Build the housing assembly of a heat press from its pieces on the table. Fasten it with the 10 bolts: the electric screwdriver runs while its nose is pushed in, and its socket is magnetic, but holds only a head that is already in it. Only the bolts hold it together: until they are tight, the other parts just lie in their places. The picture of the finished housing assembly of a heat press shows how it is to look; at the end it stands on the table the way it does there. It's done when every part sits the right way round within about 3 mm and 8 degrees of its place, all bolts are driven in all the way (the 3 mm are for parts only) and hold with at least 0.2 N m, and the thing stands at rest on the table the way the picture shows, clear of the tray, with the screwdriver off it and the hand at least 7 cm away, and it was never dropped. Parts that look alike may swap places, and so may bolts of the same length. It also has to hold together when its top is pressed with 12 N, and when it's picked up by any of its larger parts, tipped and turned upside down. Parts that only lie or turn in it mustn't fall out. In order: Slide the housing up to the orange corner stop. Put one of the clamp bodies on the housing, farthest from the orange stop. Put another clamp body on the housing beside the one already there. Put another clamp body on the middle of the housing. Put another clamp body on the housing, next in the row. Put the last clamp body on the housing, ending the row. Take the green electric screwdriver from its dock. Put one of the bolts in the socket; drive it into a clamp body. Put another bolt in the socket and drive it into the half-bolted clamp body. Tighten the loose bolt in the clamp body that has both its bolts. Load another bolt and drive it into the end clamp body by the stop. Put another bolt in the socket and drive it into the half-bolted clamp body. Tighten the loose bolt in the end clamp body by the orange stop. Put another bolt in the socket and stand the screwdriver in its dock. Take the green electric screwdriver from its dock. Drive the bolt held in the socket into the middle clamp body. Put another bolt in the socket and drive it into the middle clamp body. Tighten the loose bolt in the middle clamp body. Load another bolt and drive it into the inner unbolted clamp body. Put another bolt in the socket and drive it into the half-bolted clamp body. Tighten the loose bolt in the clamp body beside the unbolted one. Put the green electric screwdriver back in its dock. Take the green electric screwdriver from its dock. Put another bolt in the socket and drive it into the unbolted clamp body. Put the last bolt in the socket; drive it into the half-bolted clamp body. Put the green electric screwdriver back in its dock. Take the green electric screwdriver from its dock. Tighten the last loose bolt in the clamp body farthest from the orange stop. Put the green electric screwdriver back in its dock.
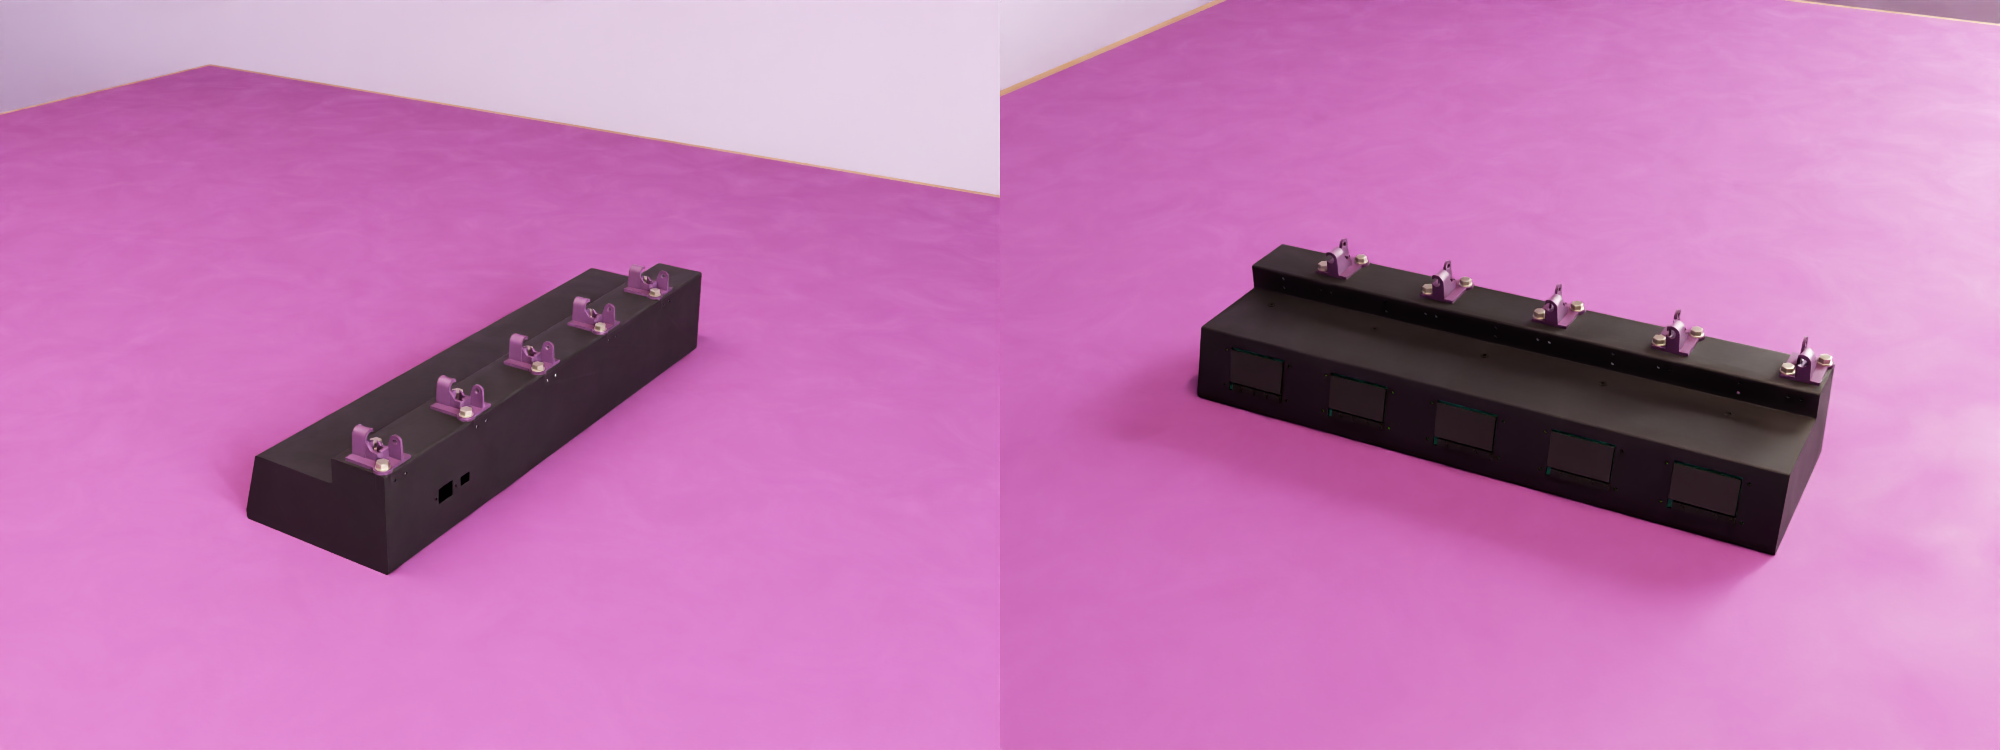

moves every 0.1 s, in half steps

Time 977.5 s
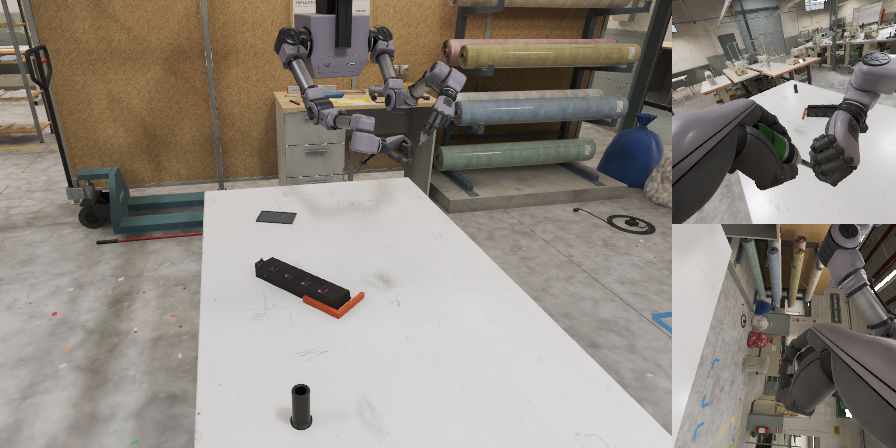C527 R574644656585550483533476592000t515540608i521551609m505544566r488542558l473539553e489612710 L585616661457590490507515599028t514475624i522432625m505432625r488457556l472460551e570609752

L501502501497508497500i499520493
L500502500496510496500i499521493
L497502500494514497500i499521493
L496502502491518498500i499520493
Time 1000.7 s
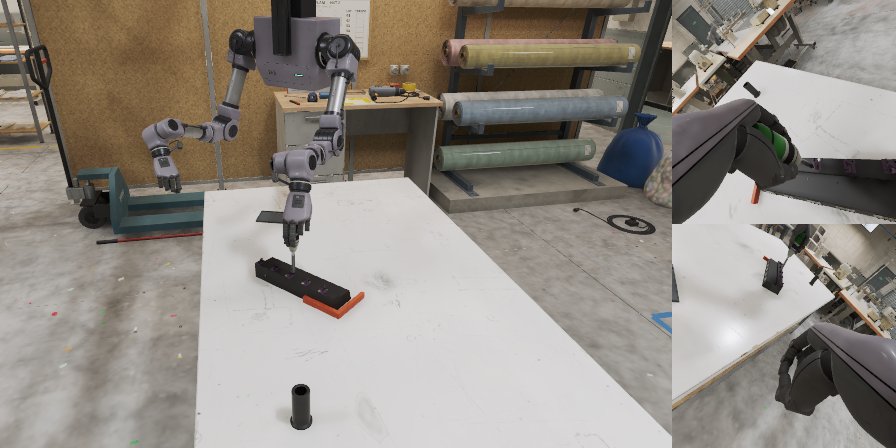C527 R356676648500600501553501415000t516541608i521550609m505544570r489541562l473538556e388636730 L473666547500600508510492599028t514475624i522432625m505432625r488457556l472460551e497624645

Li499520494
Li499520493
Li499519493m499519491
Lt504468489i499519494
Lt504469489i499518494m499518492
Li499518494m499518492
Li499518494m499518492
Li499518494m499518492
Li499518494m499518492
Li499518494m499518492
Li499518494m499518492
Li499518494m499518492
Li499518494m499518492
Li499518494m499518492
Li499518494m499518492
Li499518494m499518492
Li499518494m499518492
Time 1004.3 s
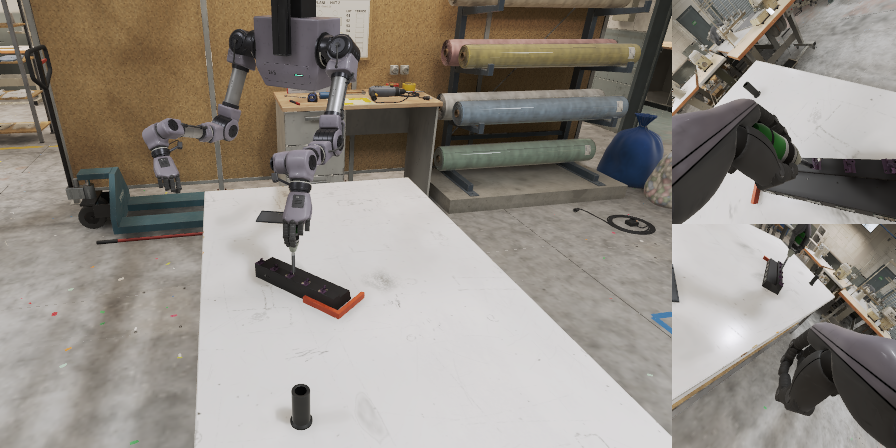C527 R356676648500600501553501415000t516541608i521550609m505544570r489541562l473538556e388636730 L473666547500600508510492599028t514475624i522432625m505432625r488457556l472460551e497624645

Li499518494m499518492
Li499519494m499518492
Li499519494m499518492
L500500500i499518494m499518492
Li499518494m499518492
L499500501i499518494m499518492
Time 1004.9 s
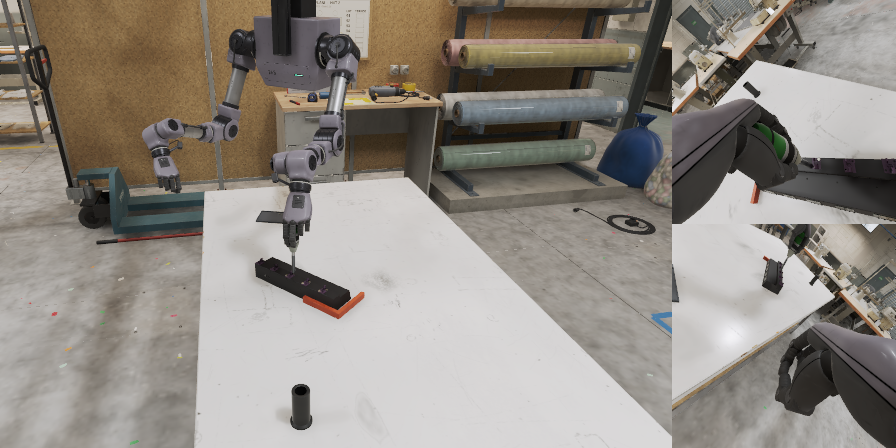C527 R356676648500600501553501415000t516541608i521550609m505544570r489541562l473538556e388636730 L473667547500600508510492599028t514475624i522432625m505432625r488457556l472460551e497624645

L499500501i499518494m499518492
L499500501i499518494m499518492
L499500499i499518494m499518492
L500500497i499518494m499518492
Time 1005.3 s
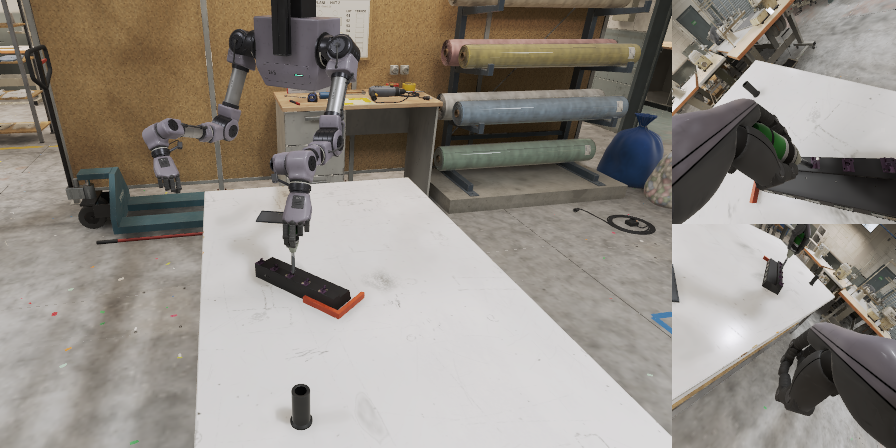C527 R356676648500600501553501415000t516541608i521550609m505544570r489541562l473538556e388636730 L473667547500600508510492599028t514475624i522432625m505432625r488457556l472460551e497624645

L501500499i499518494m499518492
L501500501i499518494m499518492
Li499518494m499518492
L499498499i499518494m499518492
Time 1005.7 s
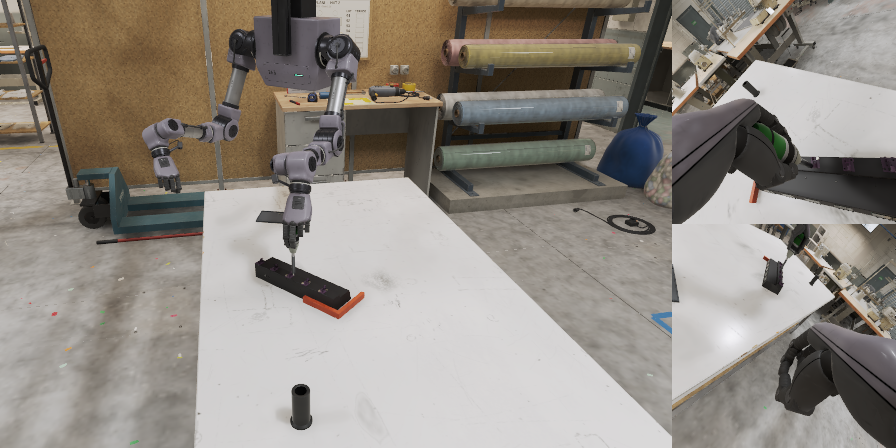C527 R356676648500600501553501415000t516541608i521550609m505544570r489541562l473538556e388636730 L473668547500600508510492599028t514475624i522432625m505432625r488457556l472460551e497625645

L499500499i499518494m499518492
L500500497i499518494m499518492
L500502497i499518494m499518492
Li499518494m499518492
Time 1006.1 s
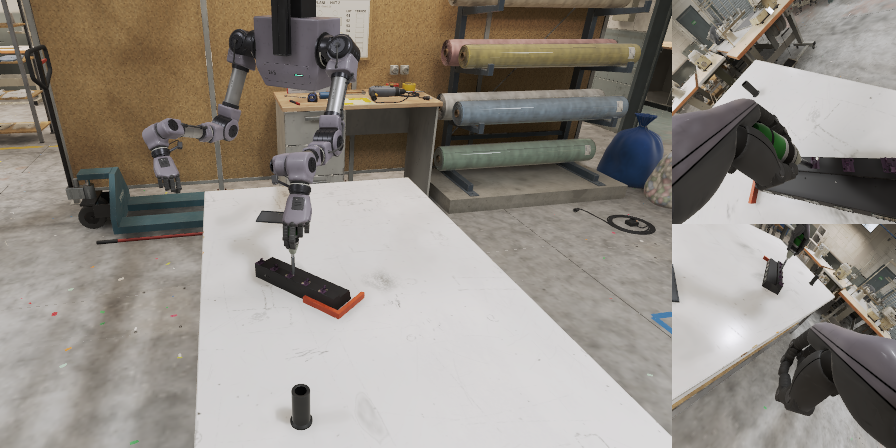C527 R356676648500600501553501415000t516541608i521550609m505544570r489541562l473538556e388636730 L473668547500600508510492599028t514475624i522432625m505432625r488457556l472460551e497624645

L499500499i499519494m499518492
L499500499i499518494m499518492
L499502499i499518494m499518492
L500502500i499518494m499518492
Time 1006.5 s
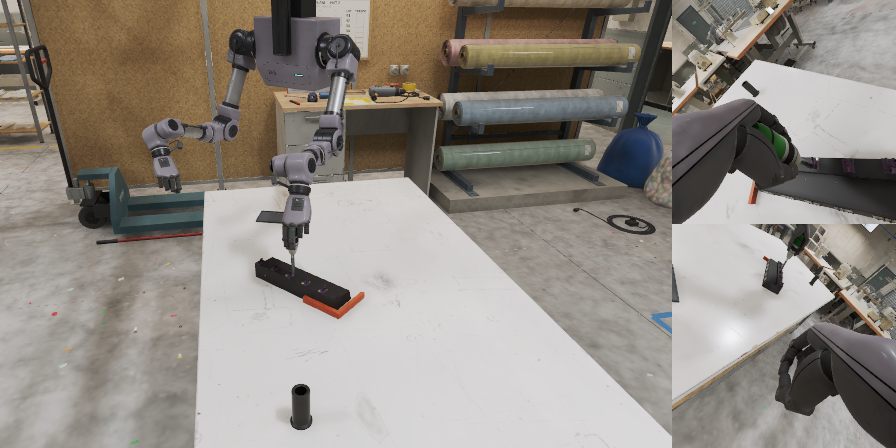C527 R356676648500600501553501415000t516541608i521550609m505544570r489541562l473538556e388636730 L472669547500600508510492599028t514475624i522432625m505432625r488457556l472460551e497624645

L500498500i499518494m499518492
Li499518494m499518492
Li499518494m499518492
Li499518494m499518492
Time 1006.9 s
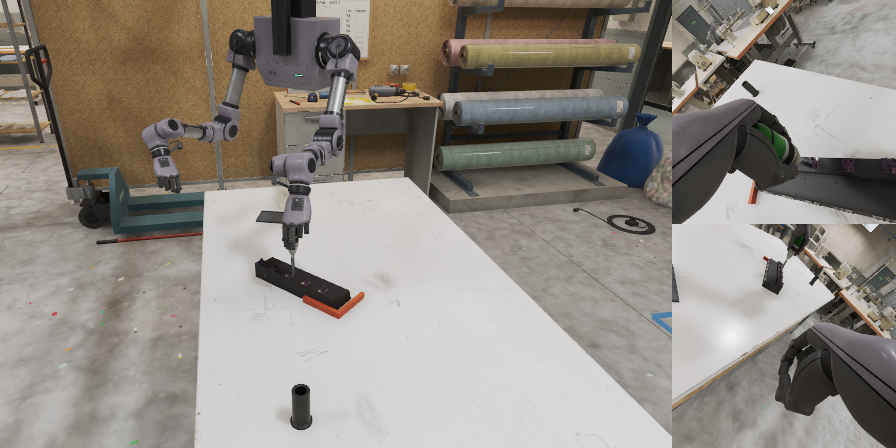C527 R356676648500600501553501415000t516541608i521550609m505544570r489541562l473538556e388636730 L472669547500600508510492599028t514475624i522432625m505432625r488457556l472460551e497624645

Li499518494m499518492
Li499518494m499518492
Li499518494m499518492
Li499519494m499518492
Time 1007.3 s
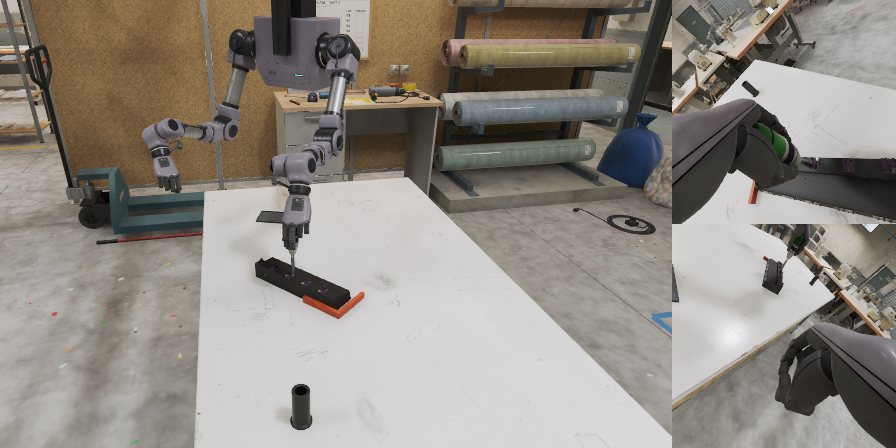C527 R356676648500600501553501415000t516541608i521550609m505544570r489541562l473538556e388636730 L472669547500600508510492599028t514475624i522432625m505432625r488457556l472460551e497624645

Li499519494m499518492
Li499518494m499518492
Li499518494m499518492
Li499518494m499518492
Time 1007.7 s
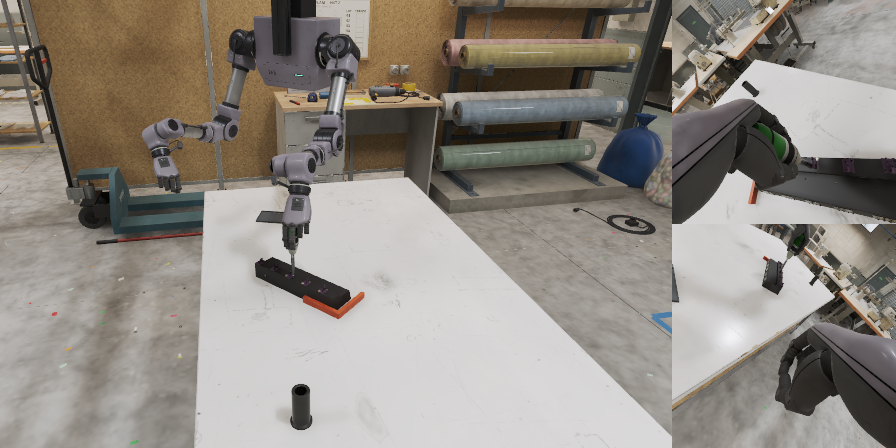C527 R356676648500600501553501415000t516541608i521550609m505544570r489541562l473538556e388636730 L472669547500600508510492599028t514475624i522432625m505432625r488457556l472460551e497624645

Li499518494m499518492
Li499518494m499518492
Li499518494m499518492
Li499519494m499518492
Li499519494m499518492
Li499518494m499518492
Li499518494m499518492
Li499518494m499518492
Li499518494m499518492
Li499518494m499518492
Li499519494m499518492
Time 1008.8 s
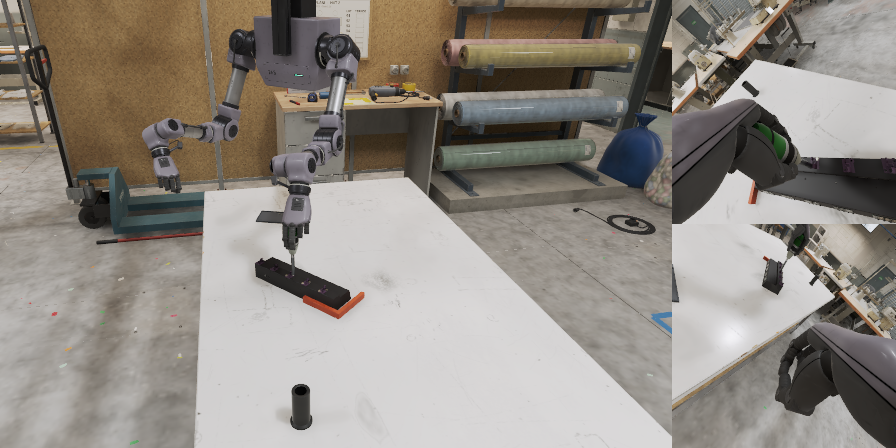C527 R356676648500600501553501415000t516541608i521550609m505544570r489541562l473538556e388636730 L472669547500600508510492599028t514475624i522432625m505432625r488457556l472460551e497624645

Li499519494m499518492
Li499518494m499518492
Lt505469490i499518494m499518492
Li499518494m499518492
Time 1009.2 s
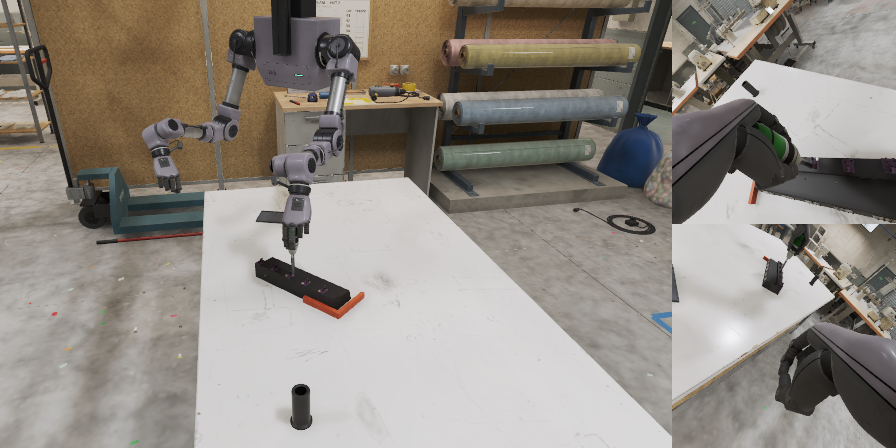C527 R356676648500600501553501415000t516541608i521550609m505544570r489541562l473538556e388636730 L472669547500600508510492599028t515475624i522432625m505432625r488457556l472460551e497624645

Li499518494m499518492
Lt504470490i499518494m499518492
Lt504471490i500518494m499517492
Lt504472490i500517494m499517492
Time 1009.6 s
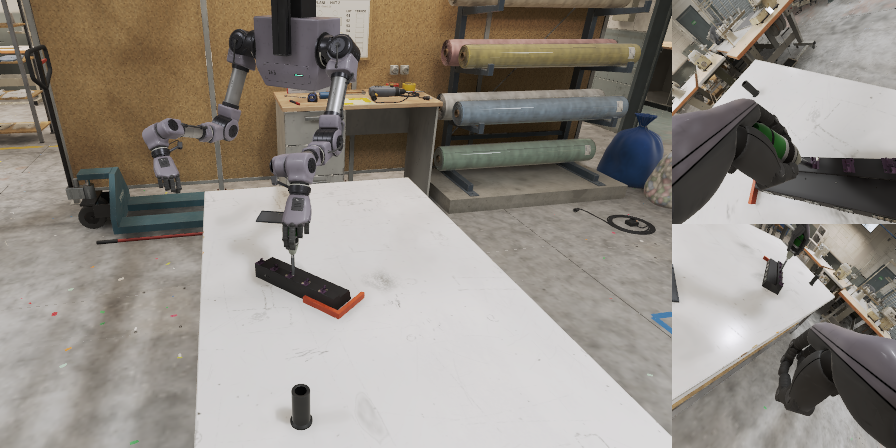C527 R356676648500600501553501415000t516541608i521550609m505544570r489541562l473538556e388636730 L472669547500600508510492599028t515475624i522432625m505432625r488457556l472460551e497624645

Lt504471490i500518494m499517492
Lt504470490i499519494m499518492
Lt504467488i499520493m499519491
Li499520493
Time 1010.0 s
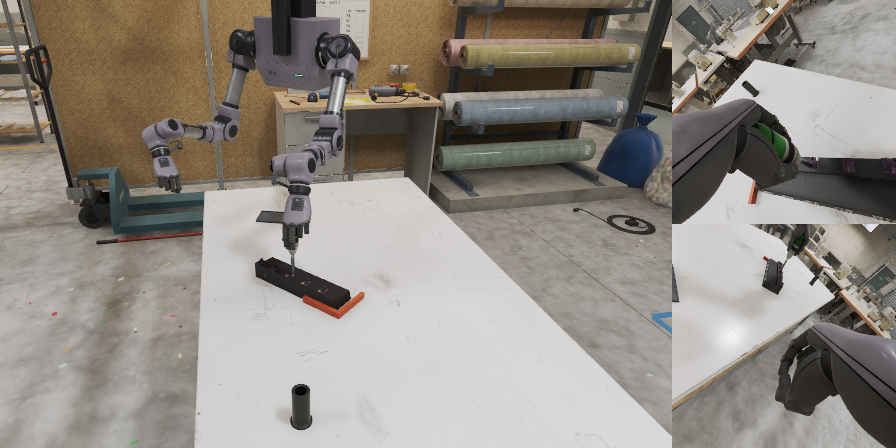C527 R356676648500600501553501415000t516541608i521550609m505544570r489541562l473538556e388636730 L472669547500600508510492599028t515475624i522432625m505432625r488457556l472460551e497624645

L500500500i499520493
L499502501i499520493
L499506501i499520493m499519491
L500508503i499520493m499519491
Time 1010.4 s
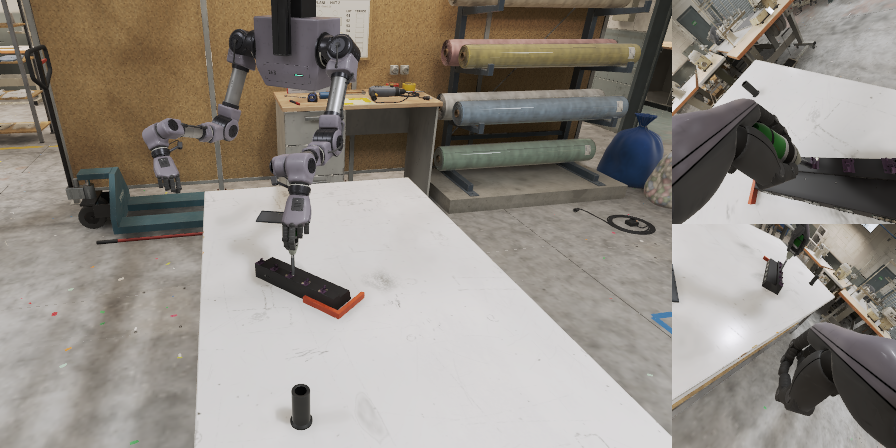C527 R356676648500600501553501415000t516541608i521550609m505544570r489541562l473538556e388636730 L472669547500600508510492599028t515475624i522432625m505432625r488457556l472460551e497624645

Li499519493m499519491
L500508506i499519493m499519491
Li499520493
Li499520493
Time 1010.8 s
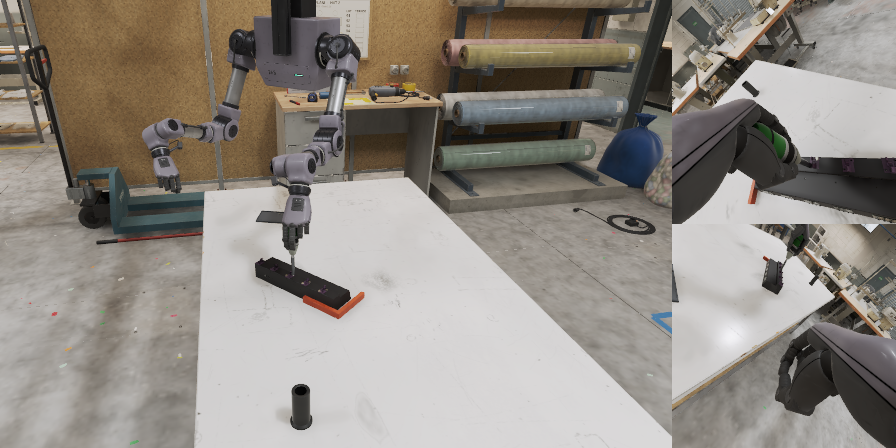C527 R356676648500600501553501415000t516541608i521550609m505544570r489541562l473538556e388636730 L472669547500600508510493599028t515475624i522432625m505432625r488457556l472460551e497625646

L500506503t504466487i499520493m499520491
Li499520493
Li499520493
Li499520493
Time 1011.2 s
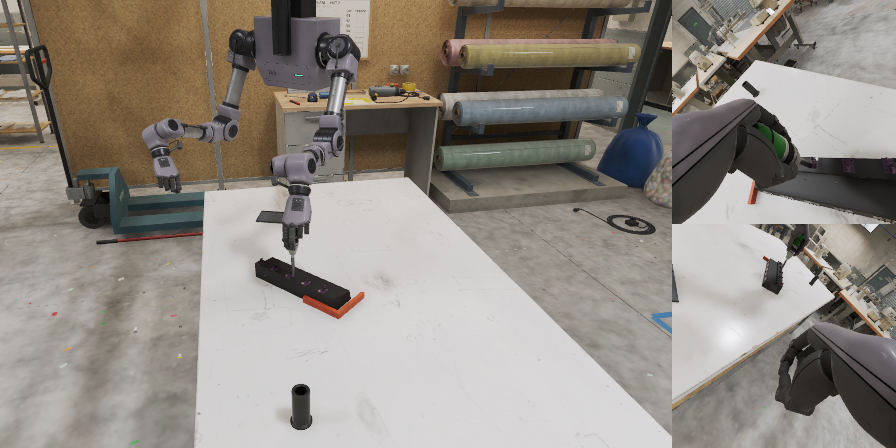C527 R356676648500600501553501415000t516541608i521550609m505544570r489541562l473538556e388636730 L472669547500600507510493599027t514474624i522432625m505432625r488457556l472460551e497625646

Li499520493
Li499520493
Li499520493
Li499520493
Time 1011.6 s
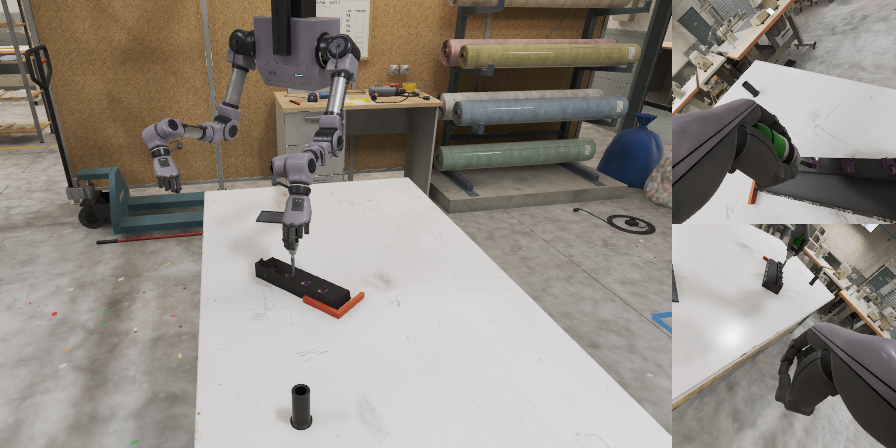C527 R356676648500600501553501415000t516541608i521550609m505544570r489541562l473538556e388636730 L472669547500600507510493599027t514474624i522432625m505432625r488457556l472460551e497625646

Lt505467487i499520493
Li499520493
Li499520493m499519491
Li499520493
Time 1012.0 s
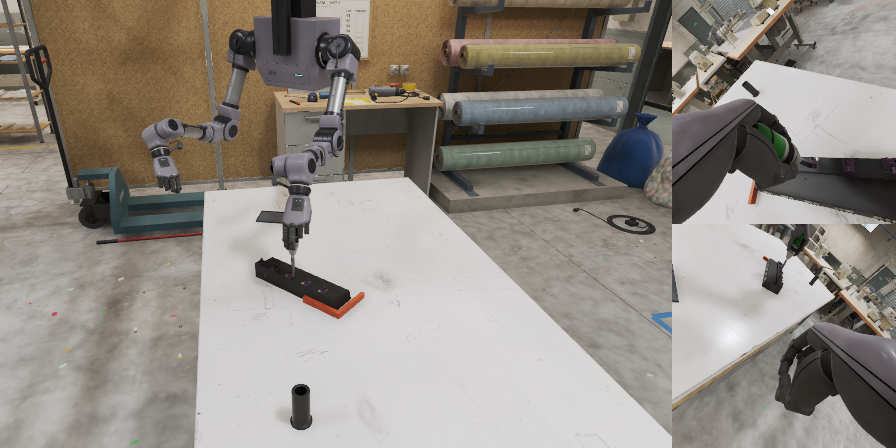C527 R356676648500600501553501415000t516541608i521550609m505544570r489541562l473538556e388636730 L473669547500600507510493599027t515474624i522432625m505432625r488457556l472460551e497625646

Lt504466487i499520493m499520491
Li499520493
Li499520493
Lt504467488i499520493m499519491
Lt504468489i499519494
Lt504469489i499519494m499518492
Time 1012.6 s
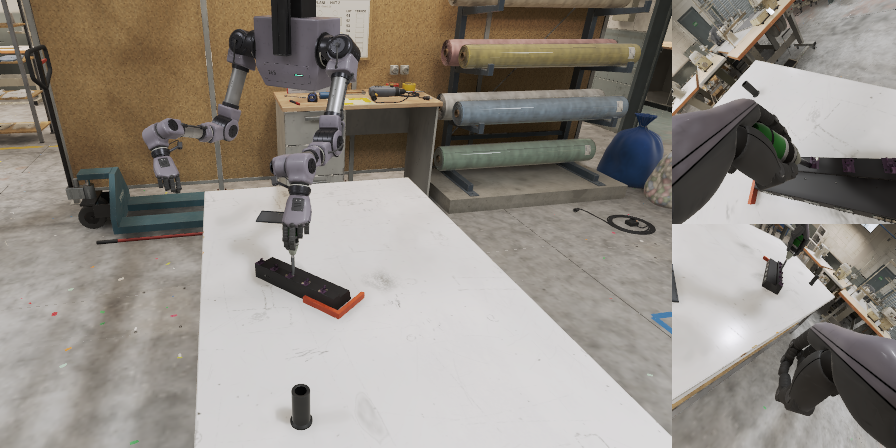C527 R356676648500600501553501415000t516541608i521550609m505544570r489541562l473538556e388636730 L472669547500600507510493599028t514474624i522432625m505432625r488457556l472460551e497625646

L499508504t504470489i499518494m499518492
L499510504t504470490i500518494m499518492
Lt504469489i499519494m499518492
Lt504468488i499519493m499519491
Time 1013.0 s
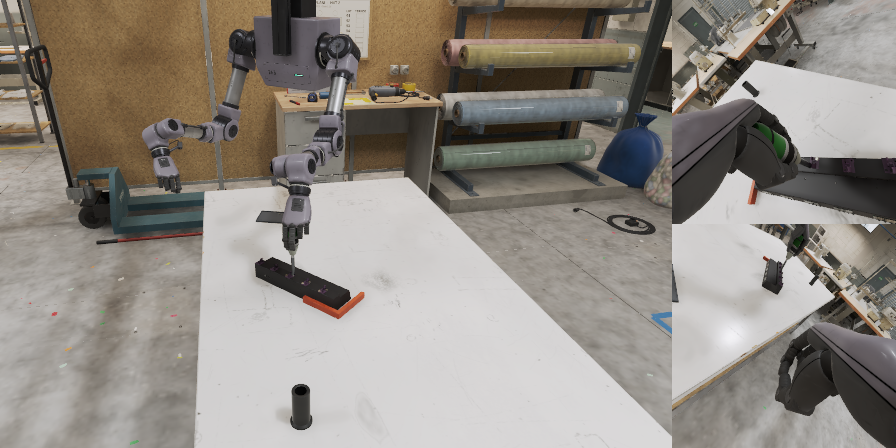C527 R356676648500600501553501415000t516541608i521550609m505544570r489541562l473538556e388636730 L472669547500600507510493599028t514475624i522432625m505432625r488457556l472460551e497625646

Li499519493m499519491
Li499519493m499519491
Lt504467487i499520493
Lt505466487i499520493m499520491
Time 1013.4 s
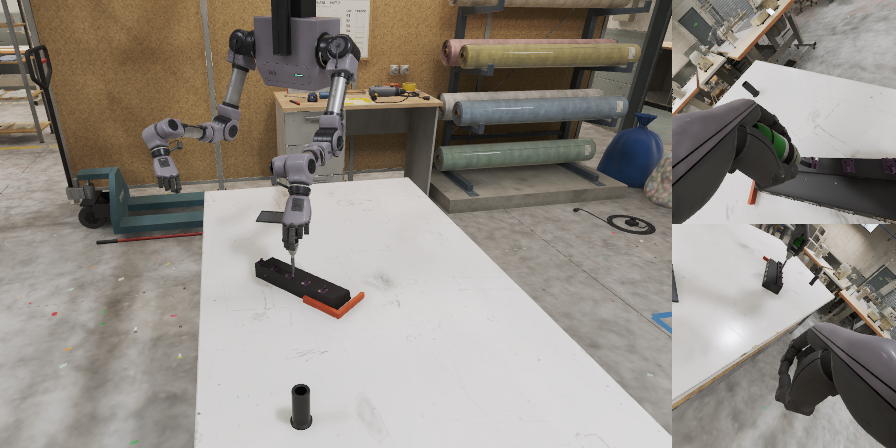C527 R356676648500600501553501415000t516541608i521550609m505544570r489541562l473538556e388636730 L472669547500600507510493599028t514474624i522432625m505432625r488457556l472460551e497625646

Lt505465487i499521493
Li499521493
Lt505466487i499520493
Lt505467488i499520494
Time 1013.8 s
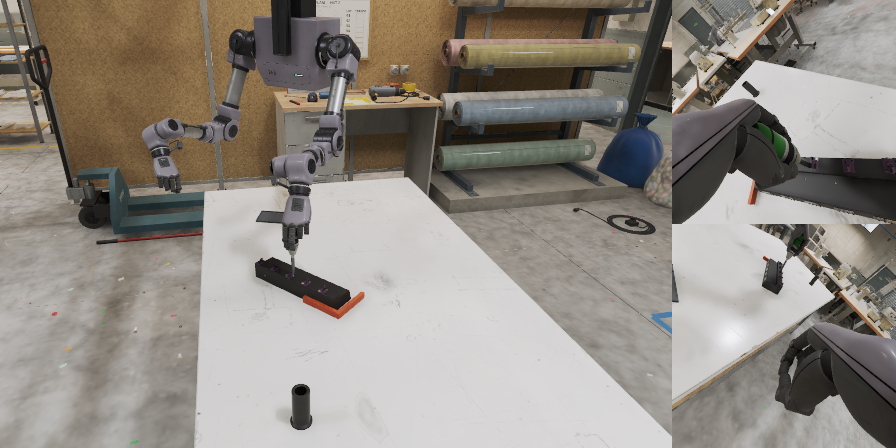C527 R356676648500600501553501415000t516541608i521550609m505544570r489541562l473538556e388636730 L472669547500600507510493599027t514474624i522432625m505432625r488457556l472460551e497625646

Lt504468489i499519494m499519492
Lt504469489i499519494m499519492
Lt504470489i499518494m499518492
Lt504471490i500518494m499518492
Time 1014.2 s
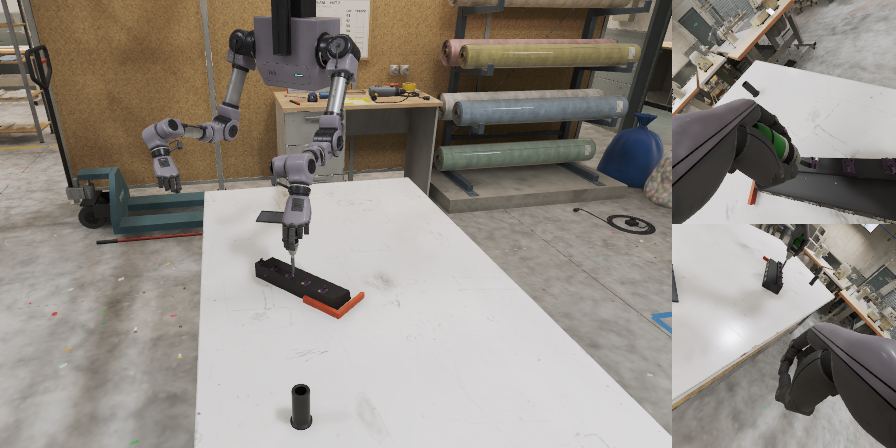C527 R356676648500600501553501415000t516541608i521550609m505544570r489541562l473538556e388636730 L472669547500600507510493599028t514474624i522432625m505432625r488457556l472460551e497625646

Li500518494m499518492
Lt504468489i499519494m499519492
Lt505467488i499520493m499519491
Li499520493
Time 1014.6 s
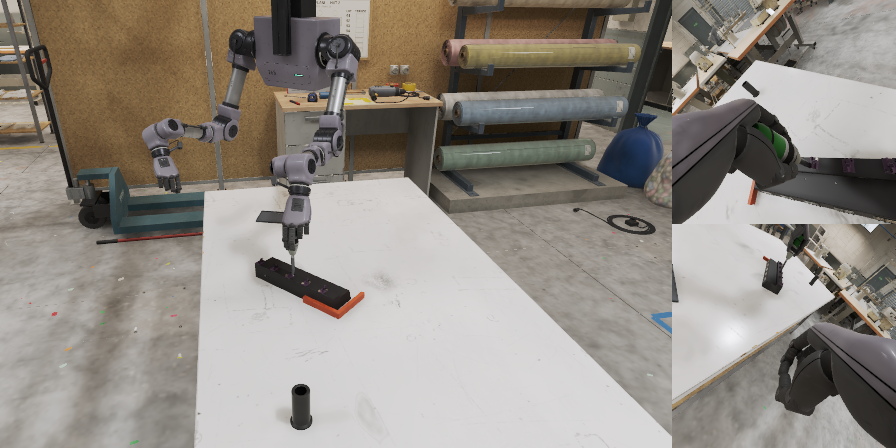C527 R356676648500600501553501415000t516541608i521550609m505544570r489541562l473538556e388636730 L472669547500600507510493599028t514474624i522432625m505432625r488457556l472460551e497625646

Li499519493
L502508504t504468488i499519493m499519491
L502506504i499519493
L500504503t505467487i499520493m499520491
